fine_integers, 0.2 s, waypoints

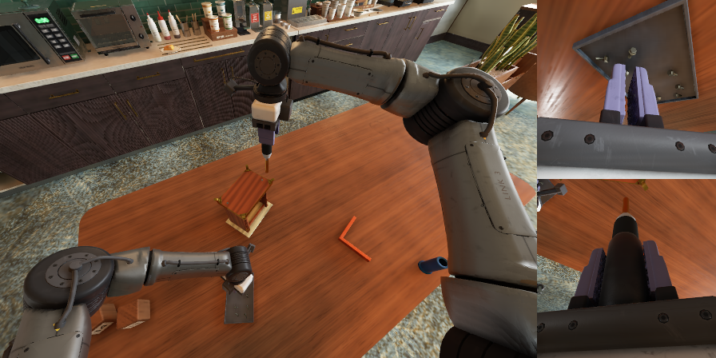R 550 -201 456, 1 1 -100, 73 -69 0, 34. L 342 36 35, -12 23 -97, -88 -47 0, 8. Base. Head -27 54. Camera 225 -33 761, 52 -27 -81, -45 -89 0
54951,-20051,45557,-28781,-12401,-166,3444,34161,3585,3540,-25616,15329,3384,765,0,0,0,-4714,9416

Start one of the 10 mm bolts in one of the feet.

54959,-20065,45655,-28780,-12401,-176,0,34116,3496,2641,-25614,15338,3381,882,10,0,0,-4729,9409
